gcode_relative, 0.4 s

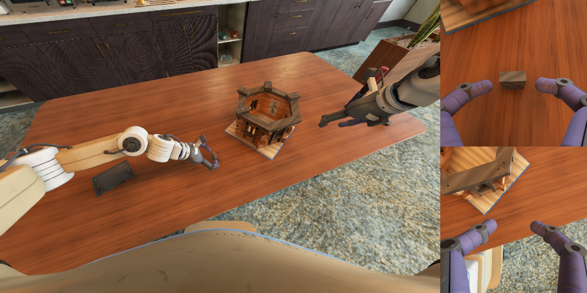R 399 -339 259, 42 0 -91, 0 -100 0, 43, tips 0 -30 146, 0 29 147. L 413 27 53, 31 -63 -71, -90 -45 0, 49, tips 0 33 131, 0 -33 132. Base. Head 0 55. Camera 94 -1 582, 57 0 -82, 0 -100 0

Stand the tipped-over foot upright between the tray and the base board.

T1 G91 G1 X0.0 Y0.0 Z0.0 A0.0 B0.0 C0.0 S42.8
T2 G91 G1 X7.0 Y-14.1 Z-15.7 A0.0 B0.0 C0.0 S49.6
